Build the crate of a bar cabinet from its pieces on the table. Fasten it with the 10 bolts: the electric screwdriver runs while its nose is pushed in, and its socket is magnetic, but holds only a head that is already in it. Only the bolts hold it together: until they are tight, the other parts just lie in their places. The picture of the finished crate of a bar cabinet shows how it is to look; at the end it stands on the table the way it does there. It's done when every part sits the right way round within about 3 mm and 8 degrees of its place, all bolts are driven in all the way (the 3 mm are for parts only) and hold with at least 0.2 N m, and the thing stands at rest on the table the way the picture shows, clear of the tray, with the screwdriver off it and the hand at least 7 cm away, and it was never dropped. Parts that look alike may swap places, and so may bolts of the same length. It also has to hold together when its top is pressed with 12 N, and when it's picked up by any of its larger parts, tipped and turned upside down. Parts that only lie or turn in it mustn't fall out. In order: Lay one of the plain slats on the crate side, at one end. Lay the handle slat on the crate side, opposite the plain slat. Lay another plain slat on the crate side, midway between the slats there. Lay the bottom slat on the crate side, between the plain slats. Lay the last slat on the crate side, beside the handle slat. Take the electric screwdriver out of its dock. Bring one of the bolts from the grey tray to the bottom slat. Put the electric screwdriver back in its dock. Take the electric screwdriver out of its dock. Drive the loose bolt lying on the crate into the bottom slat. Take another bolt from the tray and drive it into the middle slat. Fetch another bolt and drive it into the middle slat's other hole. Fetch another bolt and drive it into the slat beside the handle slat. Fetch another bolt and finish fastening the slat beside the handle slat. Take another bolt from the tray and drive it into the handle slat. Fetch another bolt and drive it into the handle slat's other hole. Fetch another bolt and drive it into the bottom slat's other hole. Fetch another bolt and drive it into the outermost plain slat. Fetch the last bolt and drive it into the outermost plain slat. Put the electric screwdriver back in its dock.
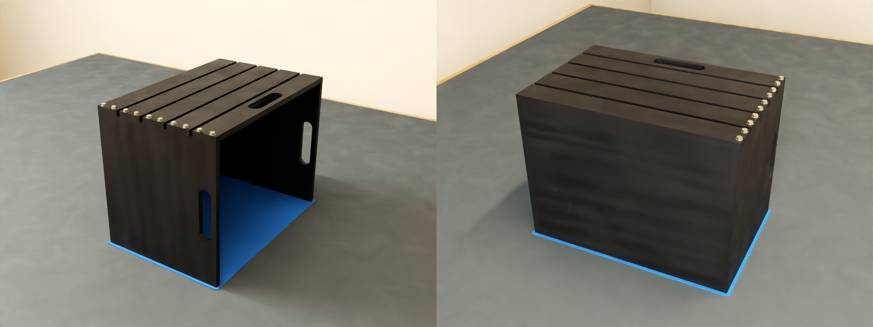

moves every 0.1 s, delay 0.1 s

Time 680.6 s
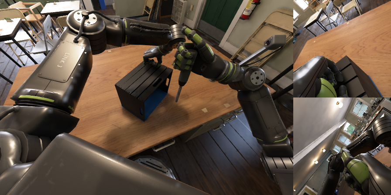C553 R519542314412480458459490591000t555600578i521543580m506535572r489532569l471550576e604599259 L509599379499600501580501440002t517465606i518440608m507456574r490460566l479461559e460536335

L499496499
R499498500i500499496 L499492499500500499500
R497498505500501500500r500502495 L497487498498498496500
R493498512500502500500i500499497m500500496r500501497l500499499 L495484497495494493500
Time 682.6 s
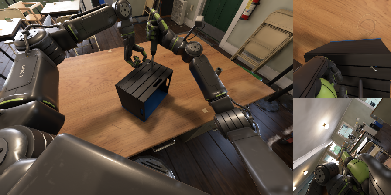C554 R495546373403481488490489599000t555600578i522538570m506533563r489531561l471545572e571587288 L498586367577560478564425518002t517465606i518440608m506456574r490460566l479461559e422546331

R499503504
Ri500500497
Ri500500497m499501496
Ri500500497
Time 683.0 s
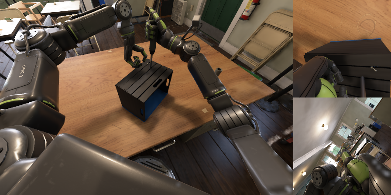C554 R494547375402481489491489599000t555600578i522537569m506533562r489530560l471544572e570585289 L498586367577560478564425518002t517465606i518440608m506456574r490460566l479461559e422546331

Ri500500497
Ri500500497m500501496
Ri500500496r499501496
hold
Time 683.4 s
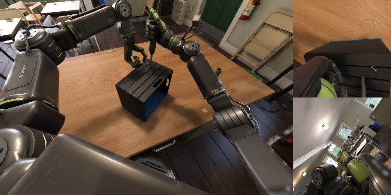C554 R494547375402481489491489599000t555600578i522537568m506532562r489530560l471544572e570585289 L498586367576560478564425518002t517465606i518440608m506456574r490460566l479461559e422546331

hold
Ri500500496
Rm499501496
hold
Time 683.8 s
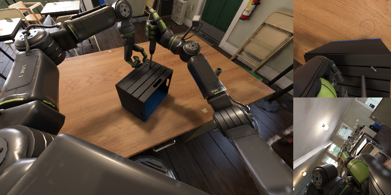C554 R494547375402481489491489599000t555600578i522536567m506532561r489530559l471544572e570585289 L498586367577560478564425518002t517465606i518440608m506456574r490460566l479461559e422546331

hold
Ri500500496
hold
Rr500501497
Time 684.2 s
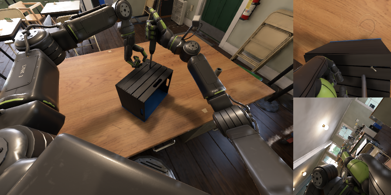C554 R494547375402481489491489599000t555600578i522535566m505532560r489530559l471544572e570585289 L498586367576560478564425518002t517465606i518440608m506456574r490460566l479461559e422546331

hold
Rr500501497
Ri499500496
Rr500501496
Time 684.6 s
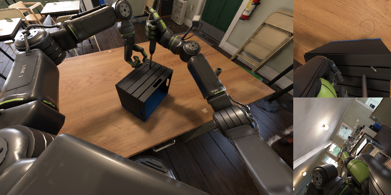C554 R494547375402481489491489599000t555600578i523535565m505531560r489529558l471544572e570585289 L498586367576560478564425518002t517465606i518440608m506456574r490460566l479461559e422546331

hold
hold
hold
hold
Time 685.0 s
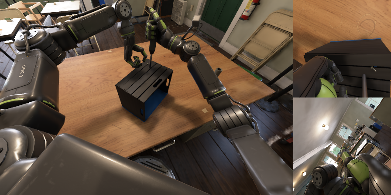C554 R494547375402481489491489599000t555600578i522534565m505531560r489529557l471544572e570585289 L498586367576560478564425518002t517465606i518440608m506456574r490460566l479461559e422546331

hold
hold
hold
hold
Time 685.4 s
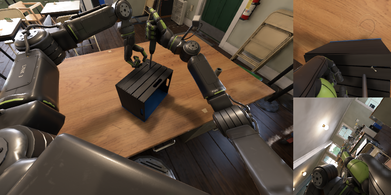C554 R494547375402481489491489599000t555600578i522534564m505531560r489529557l471544572e570585289 L498586367577560478564425518002t517465606i518440608m506456574r490460566l479461559e422546331

hold
hold
hold
hold
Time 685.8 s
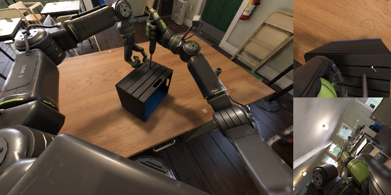C554 R494547375402481489491489599000t555600578i522534564m505531559r489529557l471544572e570585289 L498586367577560478564425518002t517465606i518440608m506456574r490460566l479461559e422546331

hold
hold
hold
hold
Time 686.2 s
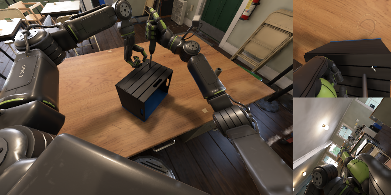C554 R494547375402481489491489599000t555600578i522534564m505531559r489529557l471544572e570585289 L498586367576560478564425518002t517465606i518440608m506456574r490460566l479461559e422546331

hold
hold
hold
hold
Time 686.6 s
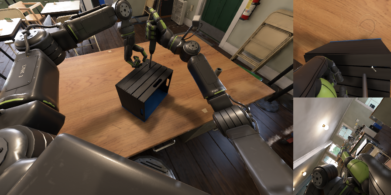C554 R494547375402482489491489599000t555600578i522534564m505531559r489529557l471544572e570585289 L498586367576560478564425518002t517465606i518440608m506456574r490460566l479461559e422546331

hold
hold
hold
hold
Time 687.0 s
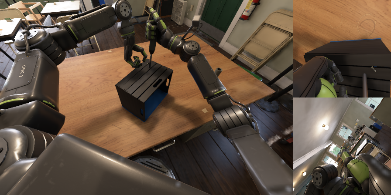C554 R494547375402482489491489599000t555600578i522534564m505531559r489529557l471544572e570585289 L498586367576560478564425518002t517465606i518440608m506456574r490460566l479461559e422546331

hold
hold
hold
hold
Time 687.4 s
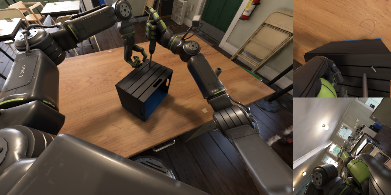C554 R494547375402482489491489599000t555600578i522534564m505531559r489529557l471544572e570585289 L498586367576560478564425518002t517465606i518440608m506456574r490460566l479461559e422546331

hold
hold
hold
hold
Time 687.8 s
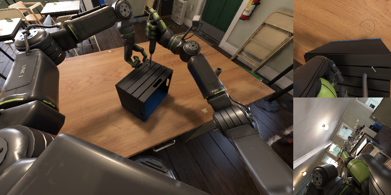C554 R494547375402482489491489599000t555600578i522534564m505531559r489529557l471544572e570585289 L498586367576560478564425518002t517465606i518440608m506456574r490460566l479461559e422546331

hold
hold
hold
hold
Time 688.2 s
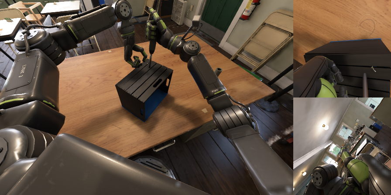C554 R494547375402482489491489599000t555600578i522534564m505531559r489529557l471544572e570585289 L498586367576560478564425518002t517465606i518440608m506456574r490460566l479461559e422546331

hold
hold
hold
hold
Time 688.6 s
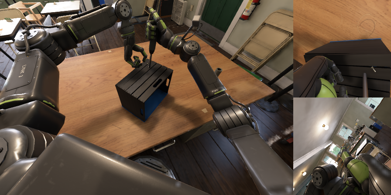C554 R494547375402482489491489599000t555600578i522533564m505531559r489529557l471544572e570585289 L498586367576560478564425518002t517465606i518440608m506456574r490460566l479461559e422546331

hold
hold
hold
hold
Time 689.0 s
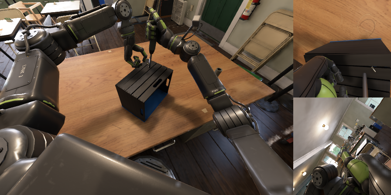C554 R494547375402482489491489599000t555600578i522533564m505531559r489529557l471544572e570585289 L498586367576560478564425518002t517465606i518440608m506456574r490460566l479461559e422546331

hold
hold
hold
hold
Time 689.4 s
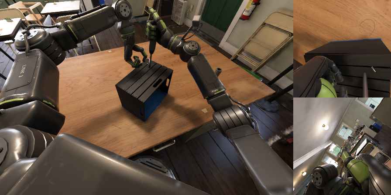C554 R494547375402482489491489599000t555600578i522533564m505531559r489529557l471544572e570585289 L498586367576560478564425518002t517465606i518440608m506456574r490460566l479461559e422546331

hold
hold
hold
hold
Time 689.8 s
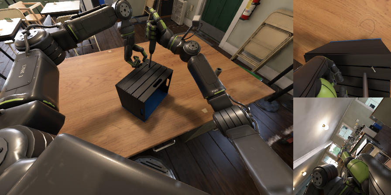C554 R494547375402482489491489599000t555600578i522533564m505531559r489529557l471544572e570585289 L498586367576560478564425518002t517465606i518440608m506456574r490460566l479461559e422546331

hold
hold
hold
hold
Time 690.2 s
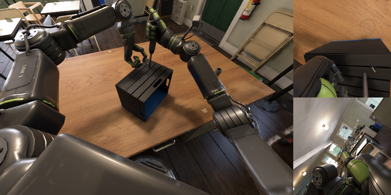C554 R494547375402482489491489599000t555600578i522533564m505531559r489529557l471544572e570585289 L498586367576560478564425518002t517465606i518440608m506456574r490460566l479461559e422546331

hold
hold
hold
hold
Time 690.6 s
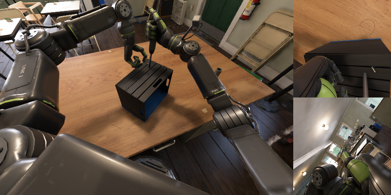C554 R494547375402482489491488599000t555600578i522533564m505531559r489529557l471544572e570585289 L498586367576560478564425518002t517465606i518440608m506456574r490460566l479461559e422546331

hold
hold
hold
hold
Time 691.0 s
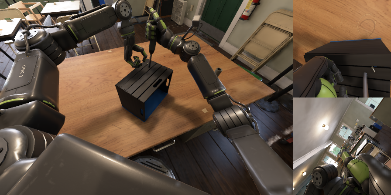C554 R494547375402482489491488599000t555600578i522533564m505531559r489529557l471544572e570585289 L498586367576560478564425518002t517465606i518440608m506456574r490460566l479461559e422546331

hold
hold
hold
hold
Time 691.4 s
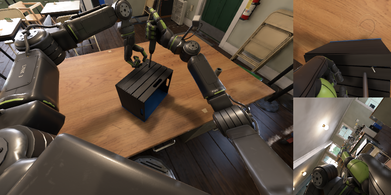C554 R494547375402482489491488599000t555600578i522533564m505531559r489529557l471544572e570585289 L498586367576560478564425518002t517465606i518440608m506456574r490460566l479461559e422546331

hold
hold
hold
hold
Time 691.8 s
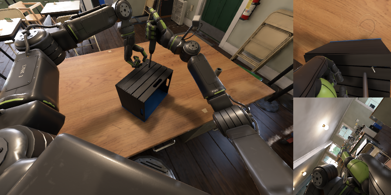C554 R494547375402482489491488599000t555600578i522533564m505531559r489529557l471544572e570585289 L498586367576560478564425518002t517465606i518440608m506456574r490460566l479461559e422546331

hold
hold
hold
hold
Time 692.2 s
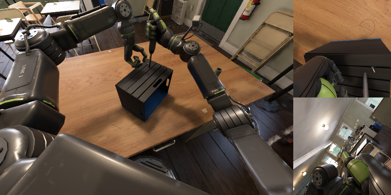C554 R494547375402482489491488599000t555600578i522533564m505531559r489529557l471544572e570585289 L498586367576560478564425518002t517465606i518440608m506456574r490460566l479461559e422546331

hold
hold
hold
hold
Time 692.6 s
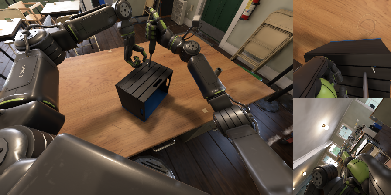C554 R494547375402482489491488599000t555600578i522533563m505531559r489529557l471544572e570585289 L498586367576560478564425518002t517465606i518440608m506456574r490460566l479461559e422546331

hold
hold
hold
hold
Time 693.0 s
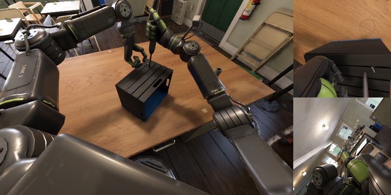C554 R494547375402482489491488599000t555600578i522533563m505531559r489529557l471544572e570585289 L498586367576560478564425518002t517465606i518440608m506456574r490460566l479461559e422546331

hold
hold
hold
hold
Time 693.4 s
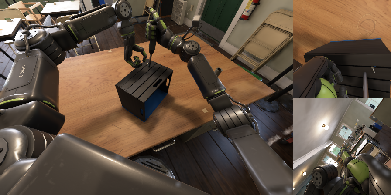C554 R494547375402482489491488599000t555600578i522533563m505531559r489529557l471544572e570585289 L498586367576560478564425518002t517465606i518440608m506456574r490460566l479461559e422546331

hold
hold
hold
hold
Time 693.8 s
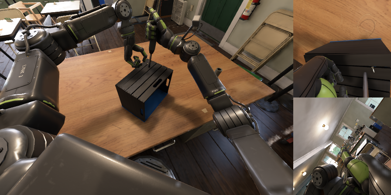C554 R494547375402482489491488599000t555600578i522533563m505531559r489529557l471544572e570585289 L498586367576560478564425518002t517465606i518440608m506456574r490460566l479461559e422546331

hold
hold
hold
hold
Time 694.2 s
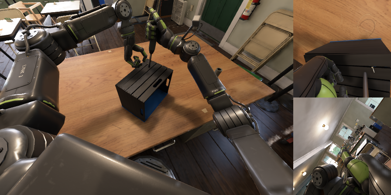C554 R494547375402482489491488599000t555600578i522533563m505531559r489529557l471544572e570585289 L498586367576560478564425518002t517465606i518440608m506456574r490460566l479461559e422546331

hold
hold
hold
hold
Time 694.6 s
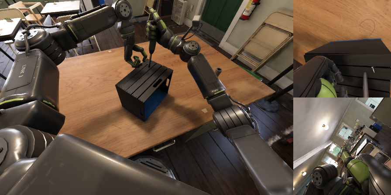C554 R494547375402482489491488599000t555600578i522533563m505531559r489529557l471544572e570585289 L498586367576560478564425518002t517465606i518440608m506456574r490460566l479461559e422546331

hold
hold
hold
hold
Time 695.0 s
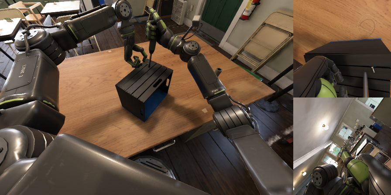C554 R494547375402482489491488599000t555600578i522533563m505531559r489529557l471544572e570585289 L498586367576560478564425518002t517465606i518440608m506456574r490460566l479461559e422546331

hold
hold
hold
hold
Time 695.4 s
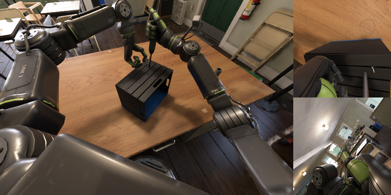C554 R494547375402482489491488599000t555600578i522533563m505531559r489529557l471544572e570585289 L498586367576560478564425518002t517465606i518440608m506456574r490460566l479461559e422546331

hold
hold
hold
hold
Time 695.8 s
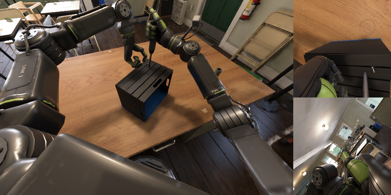C554 R494547375402482489491488599000t555600578i522533563m505531559r489529557l471544572e570585289 L498586367576560478564425518002t517465606i518440608m506456574r490460566l479461559e422546331

hold
hold
hold
hold
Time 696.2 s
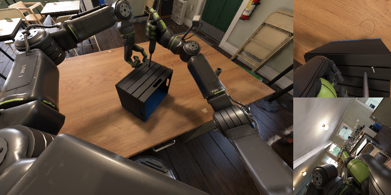C554 R494547375402482489491488599000t555600578i522533563m505531559r489529557l471544572e570585289 L498586367576560478564425518002t517465606i518440608m506456574r490460566l479461559e422546331

hold
hold
hold
hold
